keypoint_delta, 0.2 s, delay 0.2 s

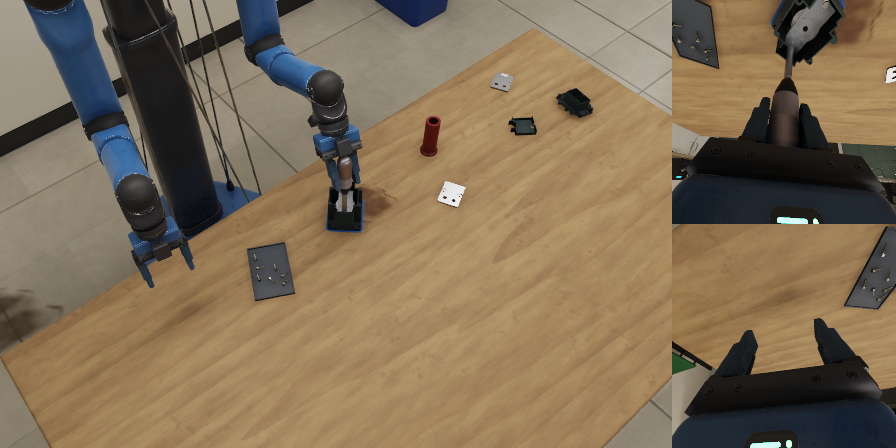R -364 1201 739, 10 98 -18, 87 0 49, 80. L 15 1168 960, 20 88 -42, 91 -1 41, 39. Base. Camera 1359, -1 81 58, 100 1 0

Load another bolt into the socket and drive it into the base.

R500500500 L501504500464501484533500515
